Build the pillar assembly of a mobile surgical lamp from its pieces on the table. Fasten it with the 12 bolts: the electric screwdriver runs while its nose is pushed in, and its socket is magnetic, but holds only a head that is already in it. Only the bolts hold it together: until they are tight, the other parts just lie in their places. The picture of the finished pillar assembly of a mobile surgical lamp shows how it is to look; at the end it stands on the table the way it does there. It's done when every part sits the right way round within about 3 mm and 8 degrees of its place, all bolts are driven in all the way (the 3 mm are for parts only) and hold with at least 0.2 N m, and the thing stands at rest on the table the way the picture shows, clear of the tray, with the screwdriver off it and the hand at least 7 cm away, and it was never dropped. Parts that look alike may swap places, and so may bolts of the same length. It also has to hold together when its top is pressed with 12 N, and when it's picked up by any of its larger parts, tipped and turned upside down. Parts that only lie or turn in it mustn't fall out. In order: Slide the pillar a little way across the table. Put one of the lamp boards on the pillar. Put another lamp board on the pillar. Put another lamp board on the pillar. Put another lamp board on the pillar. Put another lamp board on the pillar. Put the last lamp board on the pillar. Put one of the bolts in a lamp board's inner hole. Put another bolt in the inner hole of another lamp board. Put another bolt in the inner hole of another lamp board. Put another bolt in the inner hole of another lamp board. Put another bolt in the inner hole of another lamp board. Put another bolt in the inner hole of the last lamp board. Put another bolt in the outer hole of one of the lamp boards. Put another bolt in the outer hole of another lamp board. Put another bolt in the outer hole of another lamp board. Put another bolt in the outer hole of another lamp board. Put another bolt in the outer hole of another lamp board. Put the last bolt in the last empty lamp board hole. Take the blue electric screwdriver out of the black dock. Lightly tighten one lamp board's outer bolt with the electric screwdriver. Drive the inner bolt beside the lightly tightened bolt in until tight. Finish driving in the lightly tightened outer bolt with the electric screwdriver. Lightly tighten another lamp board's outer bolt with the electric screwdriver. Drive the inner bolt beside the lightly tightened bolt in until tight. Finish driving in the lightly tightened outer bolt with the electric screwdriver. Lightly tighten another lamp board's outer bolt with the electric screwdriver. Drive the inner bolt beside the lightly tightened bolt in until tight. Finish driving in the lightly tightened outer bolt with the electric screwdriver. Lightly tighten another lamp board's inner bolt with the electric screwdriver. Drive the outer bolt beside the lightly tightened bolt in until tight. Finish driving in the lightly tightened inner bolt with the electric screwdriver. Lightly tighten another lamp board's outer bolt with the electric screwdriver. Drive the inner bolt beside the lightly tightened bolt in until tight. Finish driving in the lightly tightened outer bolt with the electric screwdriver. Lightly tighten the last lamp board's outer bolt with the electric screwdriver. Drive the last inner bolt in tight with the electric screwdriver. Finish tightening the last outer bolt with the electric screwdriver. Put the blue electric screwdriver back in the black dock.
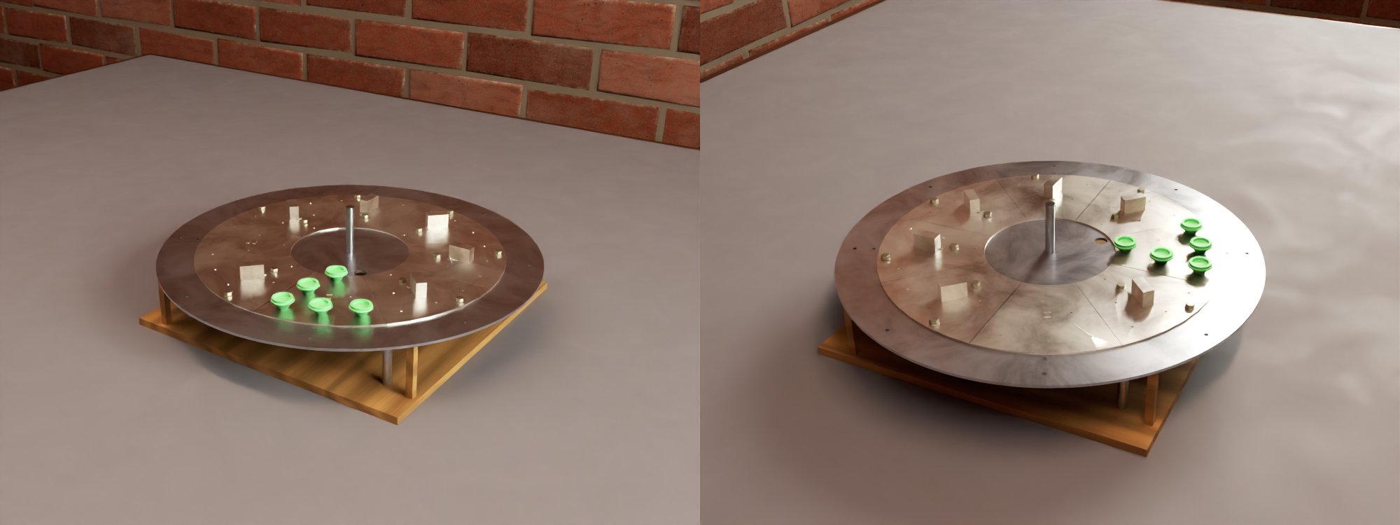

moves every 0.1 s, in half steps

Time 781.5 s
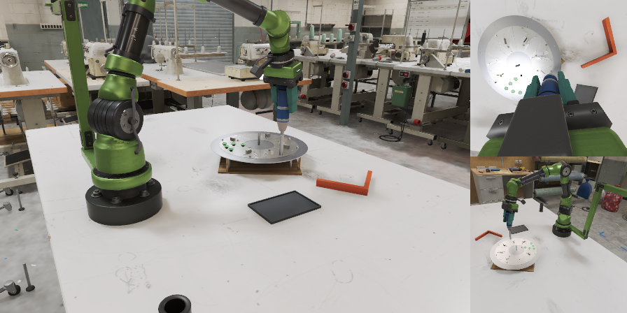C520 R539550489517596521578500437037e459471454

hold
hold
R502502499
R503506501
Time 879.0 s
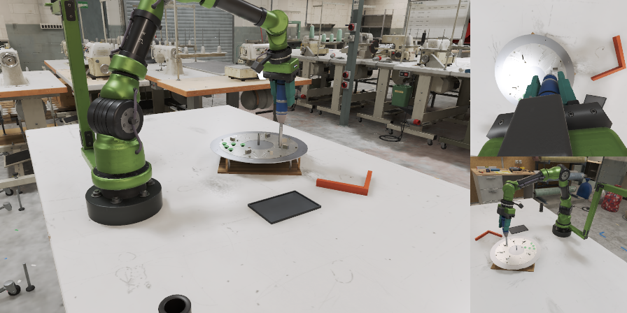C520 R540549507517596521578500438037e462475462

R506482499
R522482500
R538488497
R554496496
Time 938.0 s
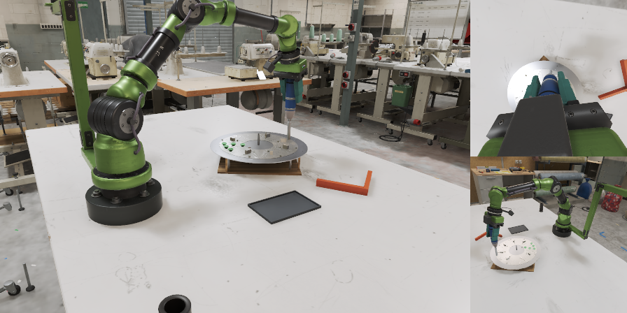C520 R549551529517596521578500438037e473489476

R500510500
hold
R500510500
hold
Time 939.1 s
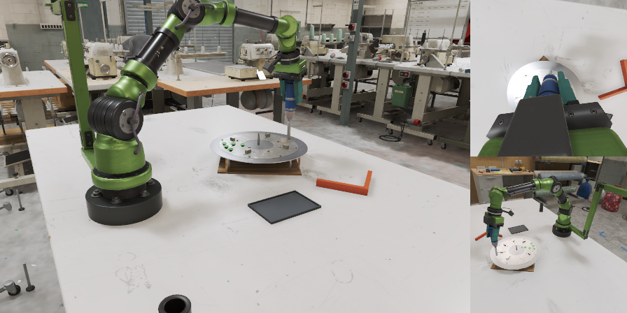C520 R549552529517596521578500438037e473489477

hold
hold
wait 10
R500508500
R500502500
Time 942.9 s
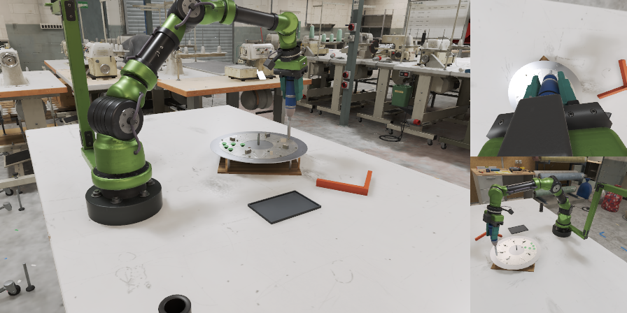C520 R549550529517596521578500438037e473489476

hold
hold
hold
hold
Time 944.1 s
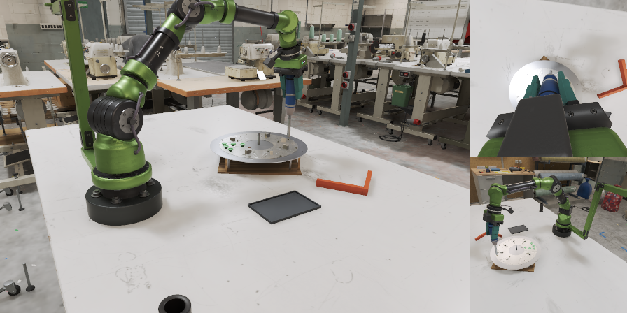C520 R549548529517596521578500438037e473489476

R484482486
R471486477
R456494466
R460502464
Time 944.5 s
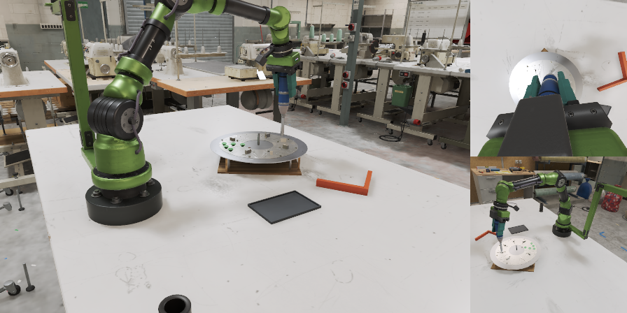C520 R542546523518596522578500438037e467482472

R472508476
R486510489
R496510495
R502506499
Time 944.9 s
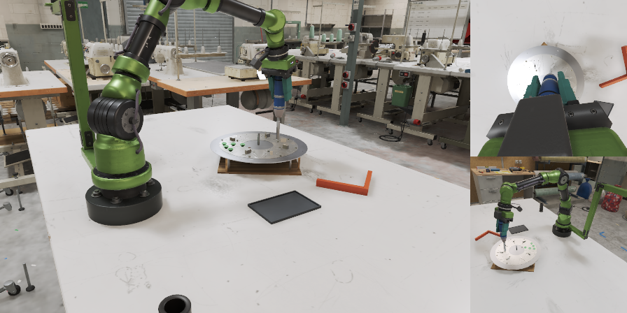C520 R539549521517596521578500438037e464479469

R502502499
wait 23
R500500500
R501502502
R501504502
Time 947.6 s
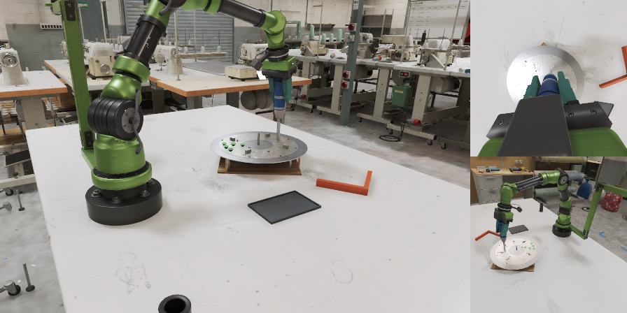C520 R540549521517596521578500438037e464480469

R500504500
R499504498
R500504500
R500506500
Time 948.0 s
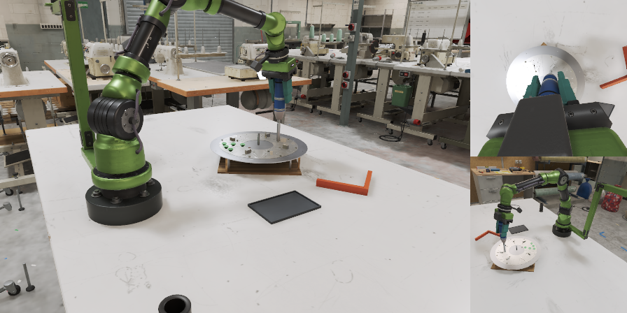C520 R540550521517596522578500438037e464480469

R500510500
R500512500
R502512499
R502512499
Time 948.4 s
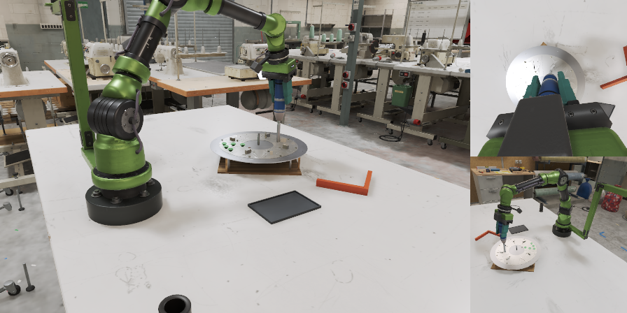C520 R540551521517596521578500438037e464480470

hold
R500510500
hold
R499510498
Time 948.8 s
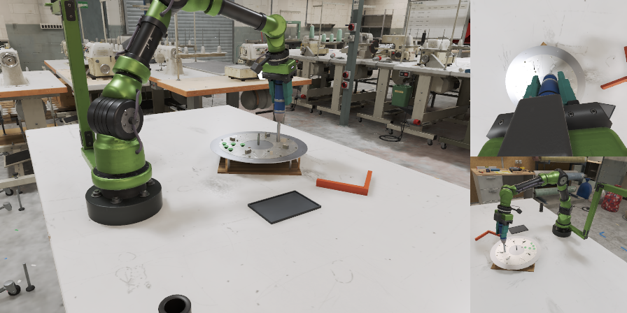C520 R540551521517596521578500438037e464480470

hold
R500510500
hold
hold
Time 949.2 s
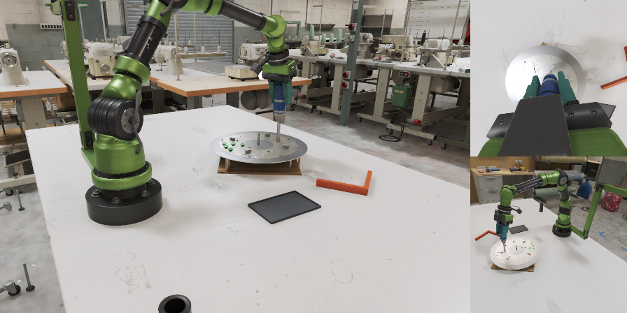C520 R540552521517596522578500438037e464480470

hold
hold
hold
hold
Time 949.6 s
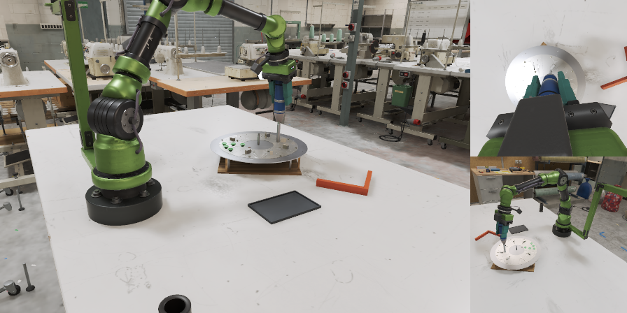C520 R540552521517596522578500438037e464480470

hold
hold
hold
hold
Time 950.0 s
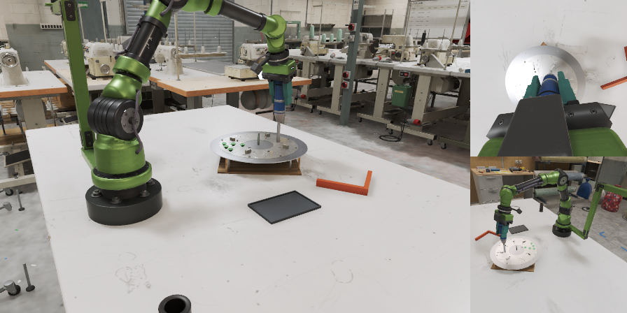C520 R540552521517596522578500438037e464480470

hold
hold
hold
hold
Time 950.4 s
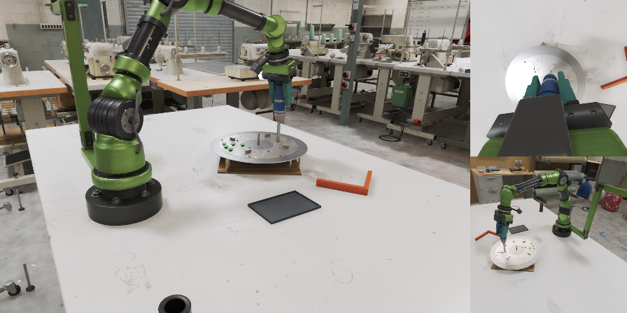C520 R540552521517596522578500438037e464480470

hold
hold
hold
hold
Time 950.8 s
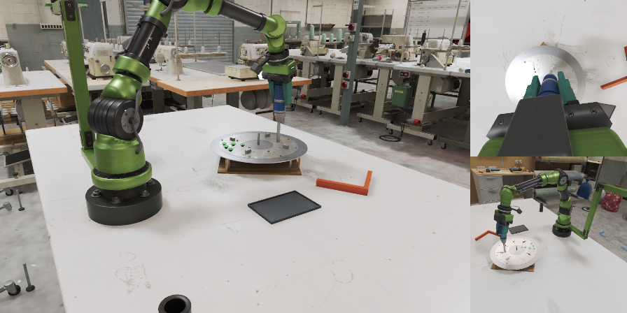C520 R540552521517596522578500438037e464480470

hold
hold
hold
hold
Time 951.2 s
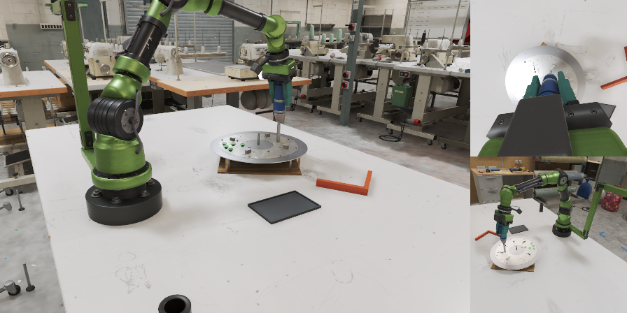C520 R540552521517596522578500438037e464480470

hold
hold
hold
R499500498
R499496498
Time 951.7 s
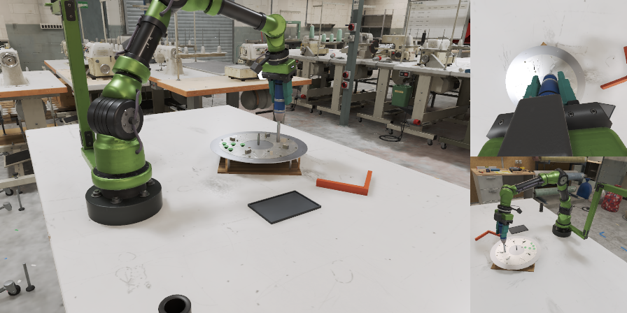C520 R540551521517596522578500438037e464480469

R500496500
R500498500
R500496500
R500494500
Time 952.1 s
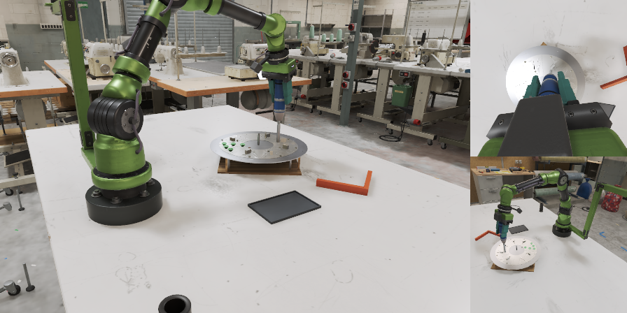C520 R540551521517596522578500438037e464480469

R499492498
hold
R500492500
R501494502
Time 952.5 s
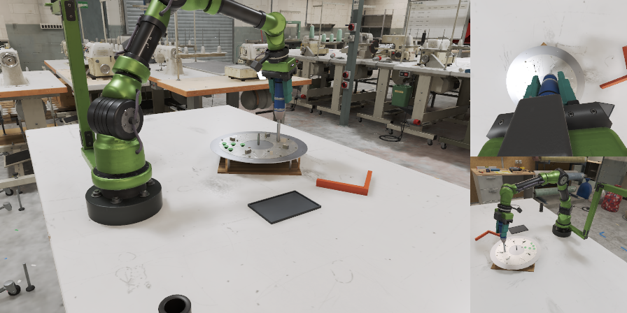C520 R540550521517596522578500438037e464480469

R502498499
hold
hold
R496498502
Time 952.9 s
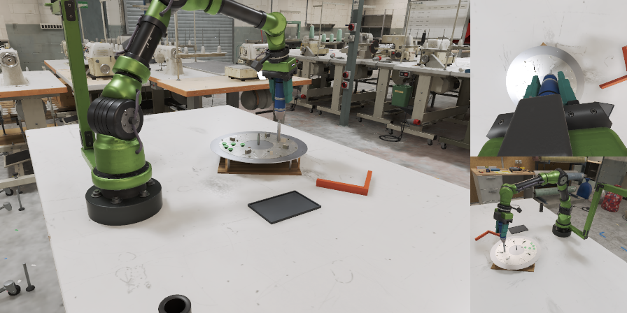C520 R540550521517596521578500438037e464480469

R498498501
Re496502506
R502496499
R498494501
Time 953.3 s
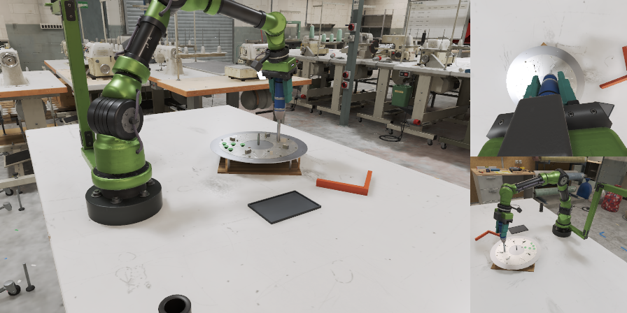C520 R540550521517596521578500438037e464480470

hold
hold
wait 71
R500492500
R499486503
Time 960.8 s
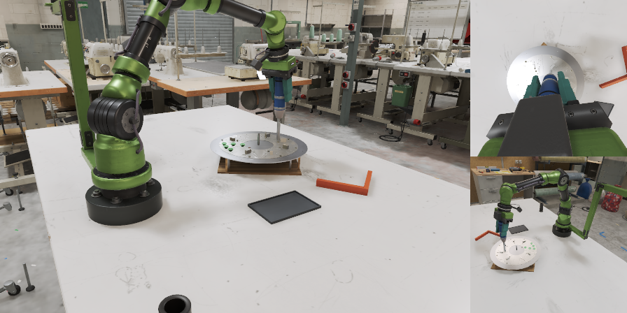C520 R540549521517596521578500438037e464480470

R494482514
R485484528
R476490543
R473496553
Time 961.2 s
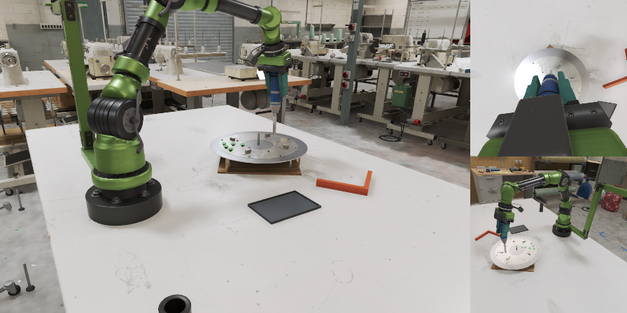C520 R536546528517596521578500438037e462481472

R468498558
R468498558
R470498557
R472500552
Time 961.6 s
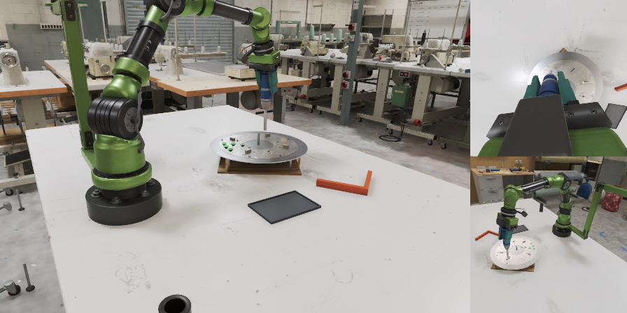C520 R529546541517596521578500438037e461484477

R480500537
R490502520
hold
R501500502
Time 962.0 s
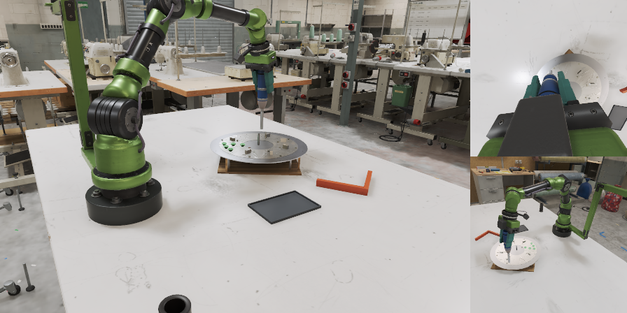C520 R528547545517596521578500438037e460486479

hold
R500498500
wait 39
R502498504498500501500
R506500508491500500500
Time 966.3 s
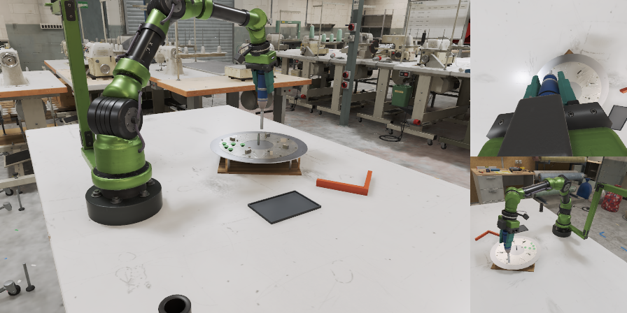C520 R528547545517596521578500438037e461486480

R512502514482500500500
R516504523476500501500
R516508523476500501500
R511514519480500501500
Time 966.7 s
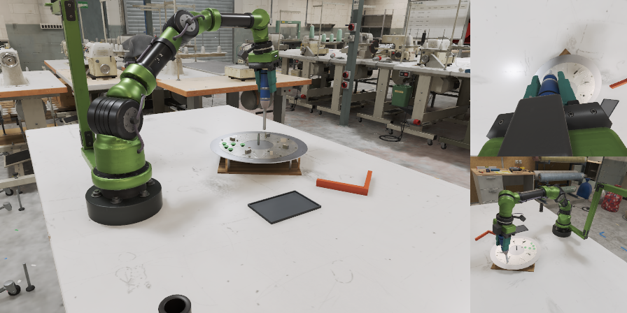C520 R531548549516599505578490439037e469500489

R508512512488500499500
R503506505
R501500502
R500500500500500500500
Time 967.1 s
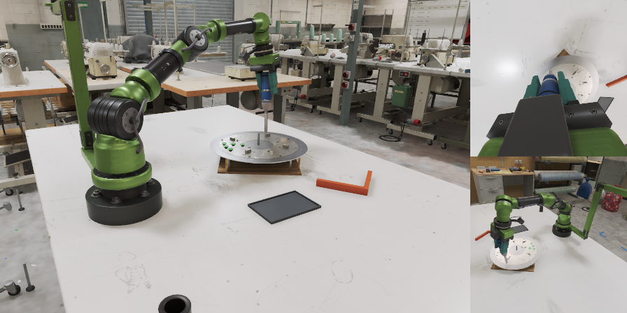C520 R531550551517599500578486439037e473507491

R500498500
hold
R500498500
hold
hold
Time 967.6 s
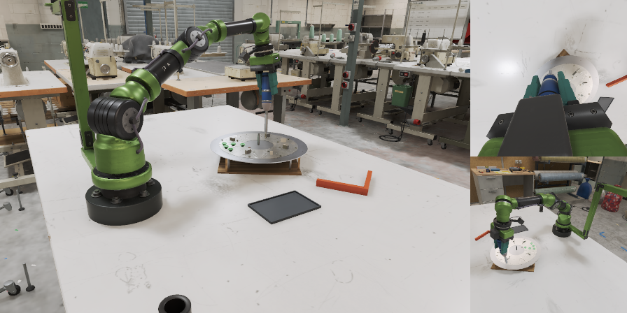C520 R531551551517599499578486439037e473508491

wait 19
R498498501
hold
hold
hold
hold
hold
hold
hold
hold
hold
hold
hold
hold
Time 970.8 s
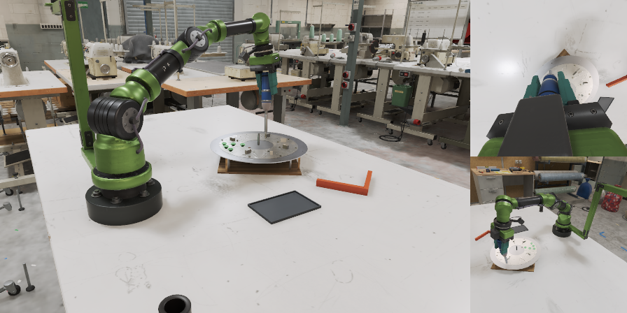C520 R531551551517599500578486439037e473508492

R500502500
R500506500
hold
hold
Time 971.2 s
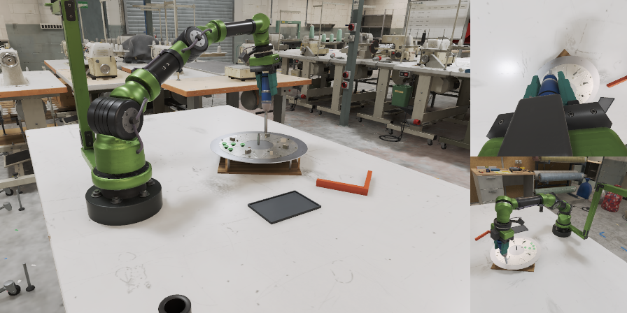C520 R531551551517599500578486439037e473508492

hold
hold
hold
hold
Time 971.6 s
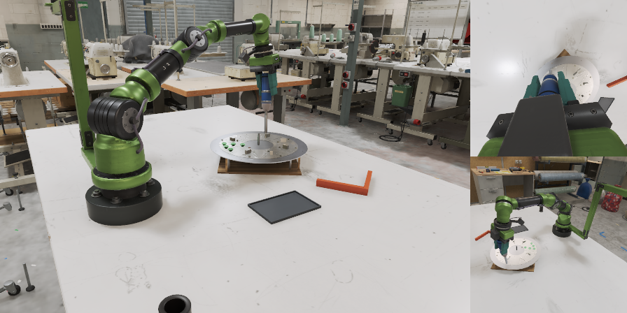C520 R531551551517599500578486439037e473508492

hold
hold
hold
hold
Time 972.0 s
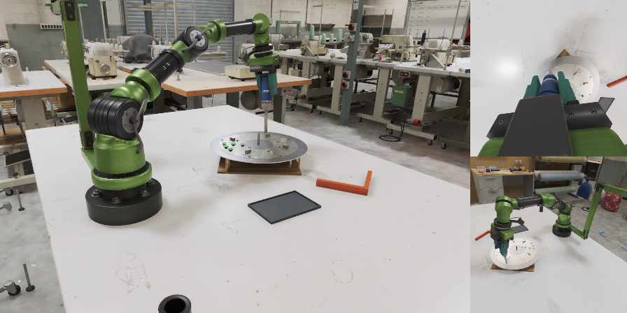C520 R531551551517599500578486439037e473508492

hold
hold
hold
hold
hold
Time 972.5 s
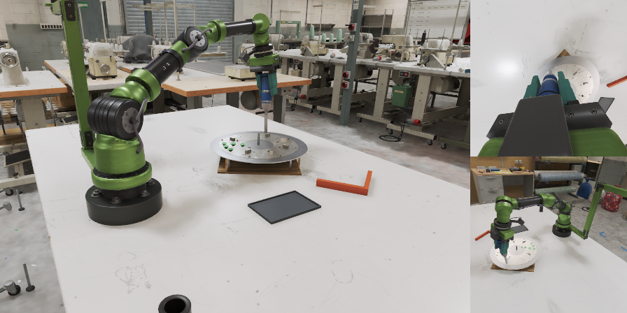C520 R531551551517599500578486439037e473508492

R500500500
R499498498
hold
hold
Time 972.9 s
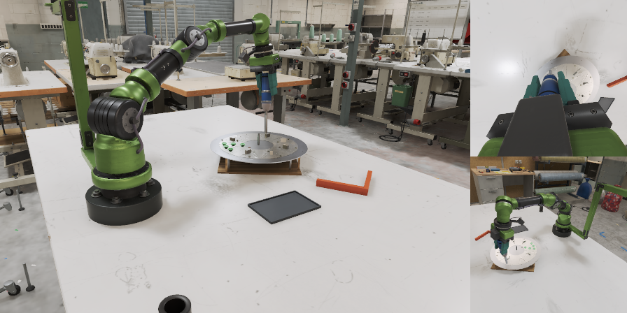C520 R531551551517599500578487439037e473507491

R500498496
R500498491500500500500
R499496485509500500500
R498496479515500499500
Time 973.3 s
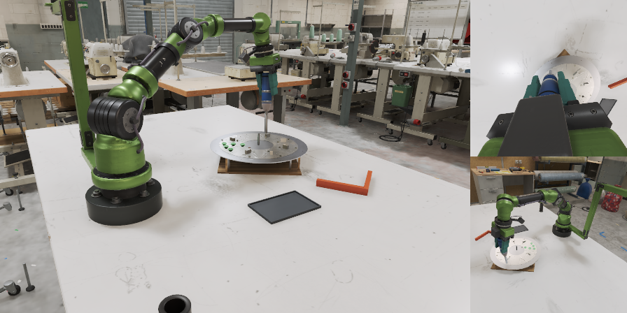C520 R531550549517598505578490439037e470502490

R497496475518500500500
R496496473518500500500
R496498473516500501500
R498500477513500500500
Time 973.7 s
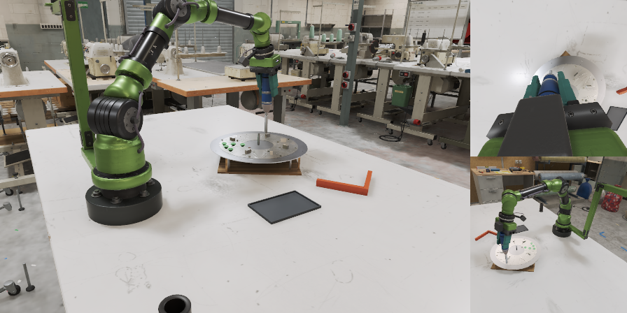C520 R531550543518596520578499438037e463489481

R497502486507500501500
hold
R500502500
hold
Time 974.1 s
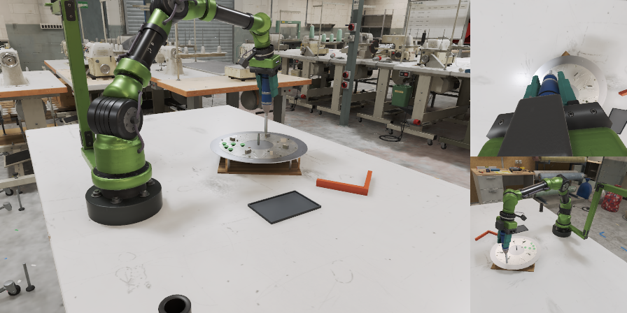C520 R531550543518596522578500438037e462486479

R501502502
hold
R500502500
hold
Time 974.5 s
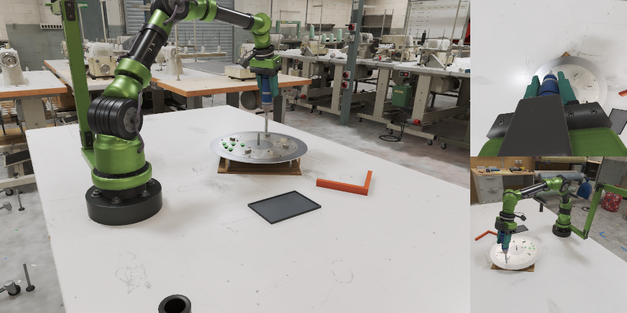C520 R531550543518596522578500438037e463486479

R499502498
hold
hold
hold
hold
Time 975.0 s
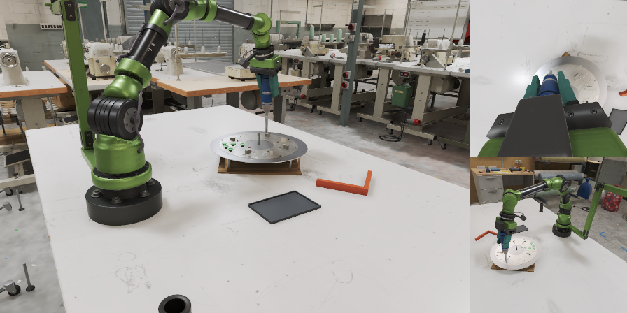C520 R531550543518596522578500438037e463486479

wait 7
R498502496
R497500495
hold
hold
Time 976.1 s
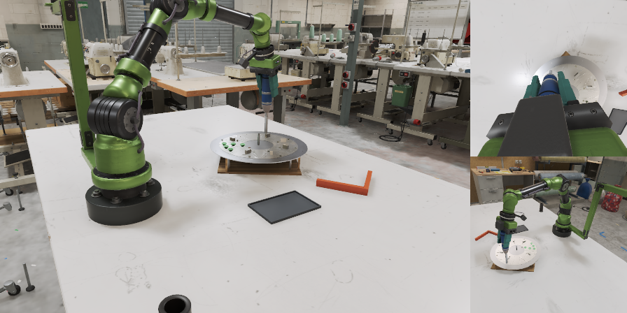C520 R531550542518596523578500438037e462486478

R499502498
R500506500
R500508500
R500510500
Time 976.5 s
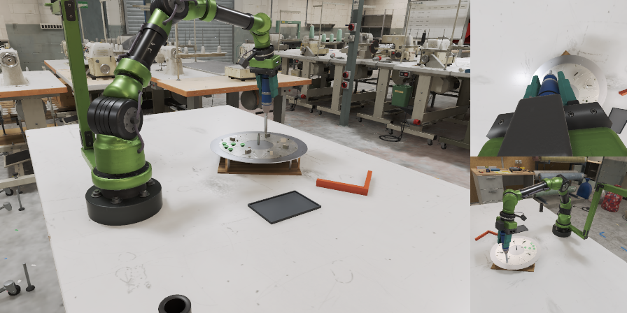C520 R531550542517596522578500438037e463486479

R500512500
R500514500
R497514499
R497512499
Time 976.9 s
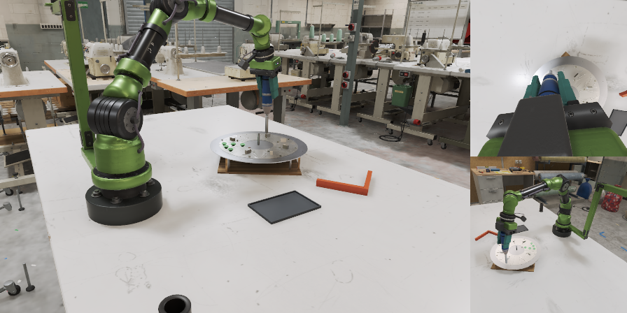C520 R531551543518596523578500438037e462486479

hold
hold
hold
hold
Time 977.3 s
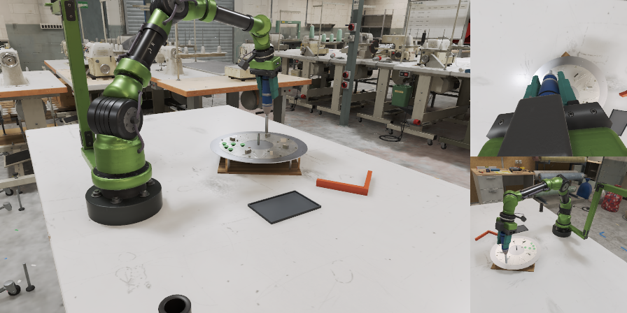C520 R531551543518596523578500438037e462486479

hold
hold
hold
hold
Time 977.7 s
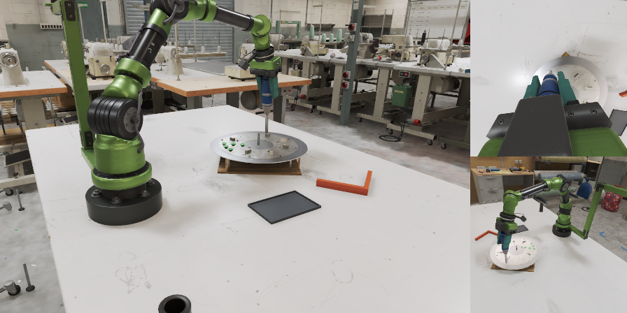C520 R531551543518596523578500438037e462486479

hold
hold
R496508497
R496504497
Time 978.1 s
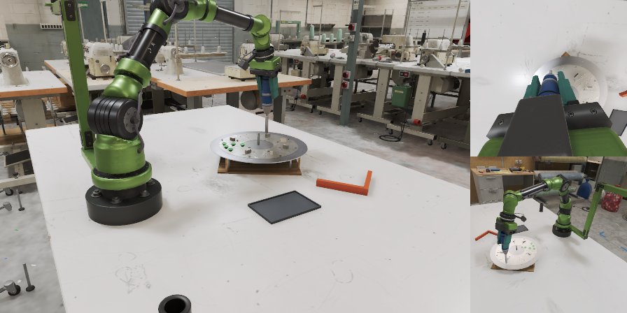C520 R531551542518596523578500438037e462486479

R497502499
R497502499
R496502497
Re497506508
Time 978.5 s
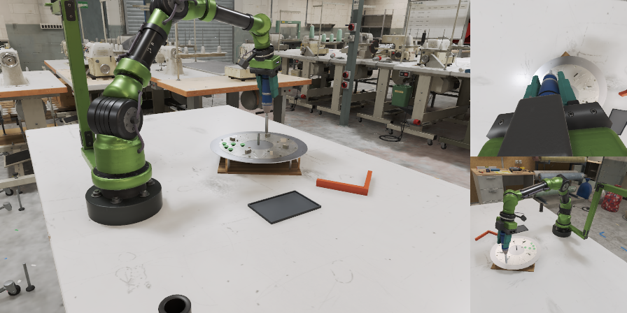C520 R531550542518596523578500438037e462486478

hold
hold
hold
hold
hold
